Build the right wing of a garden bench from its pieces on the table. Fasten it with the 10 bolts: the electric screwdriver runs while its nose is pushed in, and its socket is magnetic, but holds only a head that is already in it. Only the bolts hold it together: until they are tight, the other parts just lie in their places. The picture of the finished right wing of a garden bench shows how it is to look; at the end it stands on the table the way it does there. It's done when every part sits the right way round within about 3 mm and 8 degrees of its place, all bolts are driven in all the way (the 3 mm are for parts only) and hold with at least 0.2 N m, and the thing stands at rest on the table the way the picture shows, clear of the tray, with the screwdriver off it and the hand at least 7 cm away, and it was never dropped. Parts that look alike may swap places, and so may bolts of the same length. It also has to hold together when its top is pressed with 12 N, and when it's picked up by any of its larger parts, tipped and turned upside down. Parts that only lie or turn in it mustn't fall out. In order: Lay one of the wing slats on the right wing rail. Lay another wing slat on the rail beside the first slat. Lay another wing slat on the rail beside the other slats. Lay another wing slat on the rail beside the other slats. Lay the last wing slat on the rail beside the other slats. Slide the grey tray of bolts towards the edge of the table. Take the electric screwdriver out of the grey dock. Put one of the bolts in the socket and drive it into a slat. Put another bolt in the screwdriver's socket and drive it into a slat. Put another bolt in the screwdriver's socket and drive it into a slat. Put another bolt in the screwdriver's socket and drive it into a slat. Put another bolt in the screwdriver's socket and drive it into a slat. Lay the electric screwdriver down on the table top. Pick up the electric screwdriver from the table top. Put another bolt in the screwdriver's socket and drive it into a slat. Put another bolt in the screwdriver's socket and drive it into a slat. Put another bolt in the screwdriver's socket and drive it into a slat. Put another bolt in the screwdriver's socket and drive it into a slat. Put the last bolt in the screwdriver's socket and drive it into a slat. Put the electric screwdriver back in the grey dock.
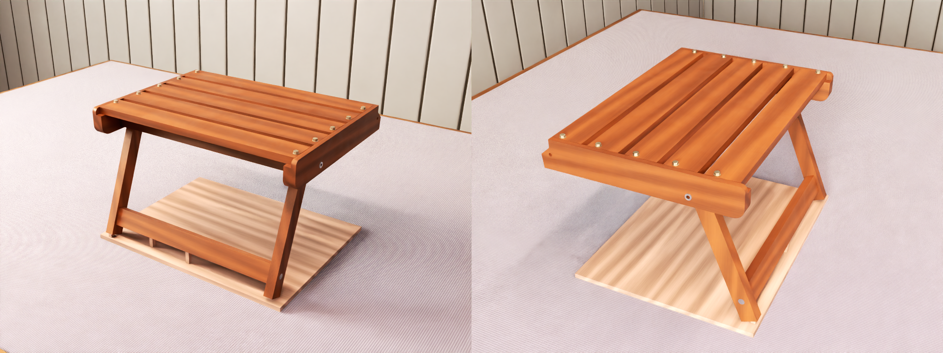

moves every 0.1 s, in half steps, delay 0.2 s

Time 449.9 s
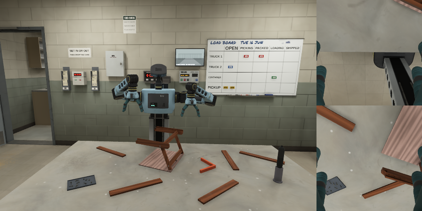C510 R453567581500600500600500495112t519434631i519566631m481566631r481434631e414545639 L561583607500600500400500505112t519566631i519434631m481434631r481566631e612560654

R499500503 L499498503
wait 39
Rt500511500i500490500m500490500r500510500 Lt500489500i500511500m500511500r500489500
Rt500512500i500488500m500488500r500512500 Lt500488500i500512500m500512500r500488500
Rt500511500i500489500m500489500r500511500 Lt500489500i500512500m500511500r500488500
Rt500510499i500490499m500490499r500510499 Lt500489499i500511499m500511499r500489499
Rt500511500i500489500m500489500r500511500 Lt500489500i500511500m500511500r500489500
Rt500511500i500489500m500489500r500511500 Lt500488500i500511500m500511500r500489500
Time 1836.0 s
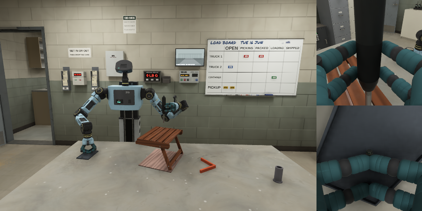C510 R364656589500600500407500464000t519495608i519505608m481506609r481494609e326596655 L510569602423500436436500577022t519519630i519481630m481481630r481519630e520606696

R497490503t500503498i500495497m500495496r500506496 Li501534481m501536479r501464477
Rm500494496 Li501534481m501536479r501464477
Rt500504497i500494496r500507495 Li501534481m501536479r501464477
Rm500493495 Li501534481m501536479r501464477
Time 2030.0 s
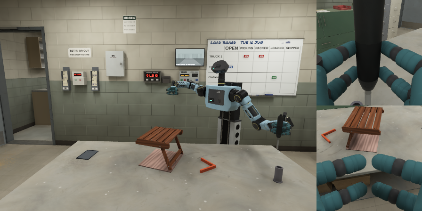C510 R535553712477534409403501525005t519489609i519510609m481510609r481490609e601539817 L679585515430500428428500570020t519518630i519482630m481481630r481518629e714606628

B485526484
B487522486
B489518488
Lm500536478 B491514491
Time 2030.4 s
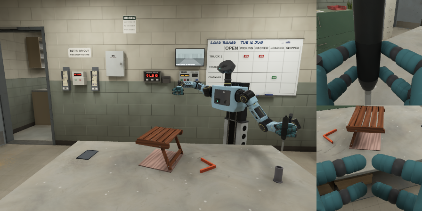C510 R547553712472534410405501530005t519489609i519510609m481510609r481490609e618539813 L681585507427500432432500573020t519518630i519482630m481481630r481518629e721606618

B493511493
B496507495
hold
hold
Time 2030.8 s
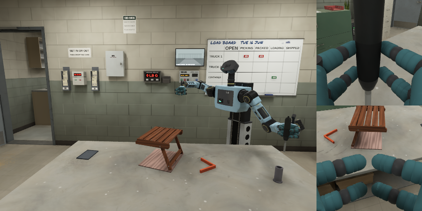C510 R552553712470534411405501532005t519489609i519510609m481510609r481490609e625540812 L682585505425500434434500575020t519518630i519482630m481481630r481518629e725606615

hold
hold
L503498501
hold
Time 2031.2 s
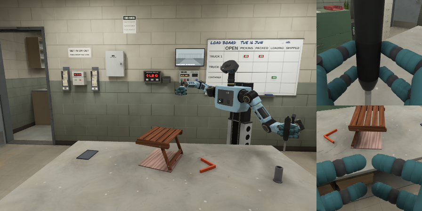C510 R552553712470534411405501532005t519489609i519510609m481510609r481490609e625539812 L681585505425500434434500575020t519518630i519482630m481481630r481518629e724606614

hold
hold
hold
hold
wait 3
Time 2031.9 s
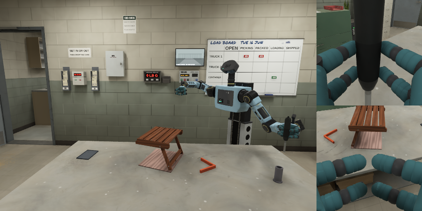C510 R552553712470534411405501532005t519489609i519510609m481510609r481490609e625539812 L681585505425500434434500575020t519518630i519482630m481481630r481518629e724606614

hold
hold
hold
hold
hold
hold
hold
hold
Lr500466481
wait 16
L502500504
L502506506
L506514508
L506526510500498500500
L506536510
L505546511498498501500
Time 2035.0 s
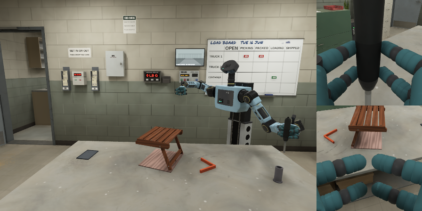C510 R552553712470534411405501532005t519489609i519510609m481510609r481490609e625539812 L682587505425500434434500575020t519518630i519482630m481481630r481518629e724607616

L501548508
L496544502i500535479
L493532499
L492522497
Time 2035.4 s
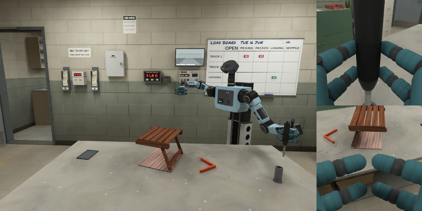C510 R552553712470534411405501532005t519489609i519510609m481510609r481490609e625539812 L682594507426500433433501574020t519518630i519482630m481481630r481518629e721610619

L495514498
hold
hold
hold
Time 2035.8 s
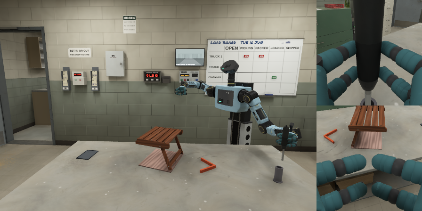C510 R552553712470534411405501532005t519489609i519510609m481510609r481490609e625539812 L681599506426500433433501574020t519518630i519482630m481481630r481518629e719611618

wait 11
L497498499
L491500493
L480502484501500502500
L474506478
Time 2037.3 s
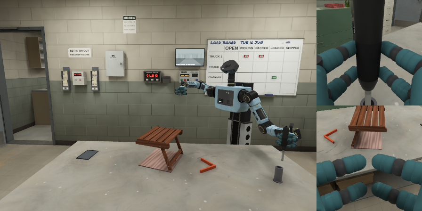C510 R552553712470534411405501532005t519489609i519510609m481510609r481490609e625539812 L680599505426500433433501574020t519518630i519482630m481481630r481518629e719611618

L470514476
L470518476
L478528483
L487536490
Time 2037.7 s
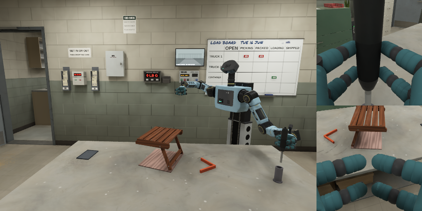C510 R552553712470534411405501532005t519489609i519510609m481510609r481490609e625539812 L676601502426499433433500574020t519518630i519482630m481481630r481518629e716610614

L495540498
L499544503
L502544504
L501546502
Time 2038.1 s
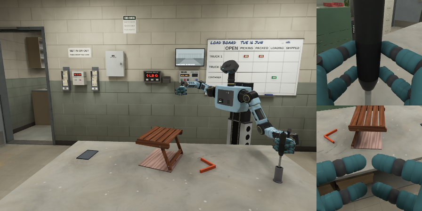C510 R552553712470534411405501532005t519489609i519510609m481510609r481490609e625539812 L673607499426499433433500574020t519518630i519482630m481481630r481518629e712611613

L503546501
L502546499
L503544501
L503538501
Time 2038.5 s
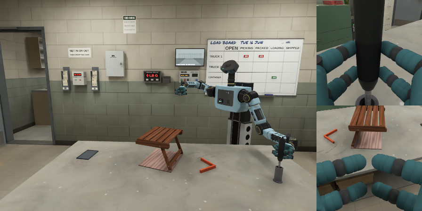C510 R552553712470534411405501532005t519489609i519510609m481510609r481490609e625539812 L673616500426499433433500574020t519518630i519482630m481481630r481518629e709612613

L501530502
L501520502
L501510502
hold
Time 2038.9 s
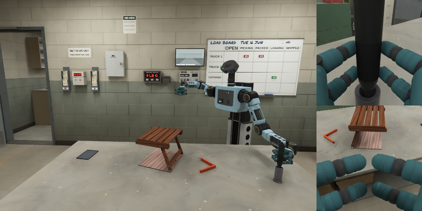C510 R552553712470534411405501532005t519489609i519510609m481510609r481490609e625539812 L674622499426499433433500574020t519518630i519482630m481481630r481518629e707612612

hold
hold
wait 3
L501500502
L502502504
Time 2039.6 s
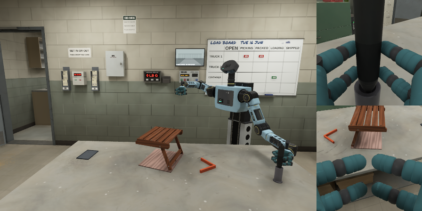C510 R552553712470534411405501532005t519489609i519510609m481510609r481490609e625539812 L673623499426500433433500574020t519518630i519482630m481481630r481518629e707612612

L501504502
L501504502
L501504502
L501504502
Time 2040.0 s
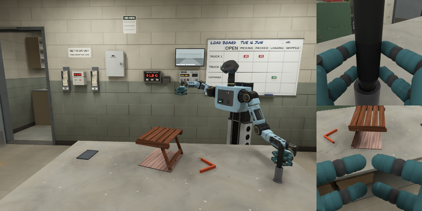C510 R552553712470534411405501532005t519489609i519510609m481510609r481490609e625539812 L673624500426500433433500574020t519518630i519482630m481481630r481518629e707612612

L501504502
L501504502
L501504502
L501496502
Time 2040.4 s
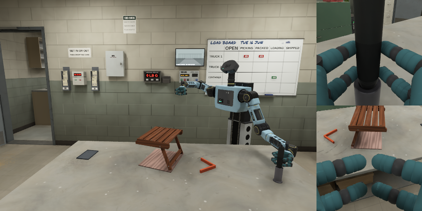C510 R552553712470534411405501532005t519489609i519510609m481510609r481490609e625539812 L674625499426499433433500574020t519518630i519482630m481481630r481518629e706612611

hold
hold
hold
hold
